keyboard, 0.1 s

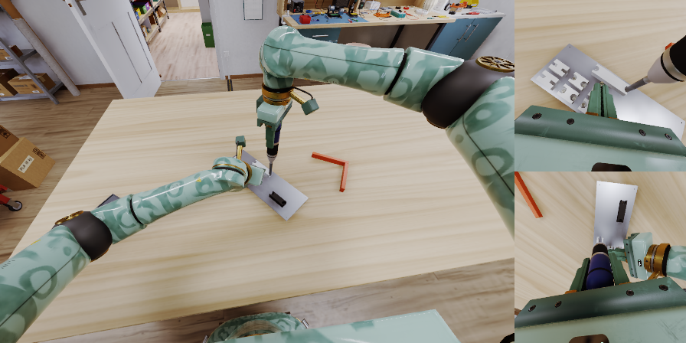R 44 341 393, 0 100 0, -45 0 -89, 33. L -13 480 395, 26 71 66, 93 0 -36, 2. Base. Camera 520, 0 78 63, 100 0 0

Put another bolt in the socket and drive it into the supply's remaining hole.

R> f2 x10 L> f1 x2
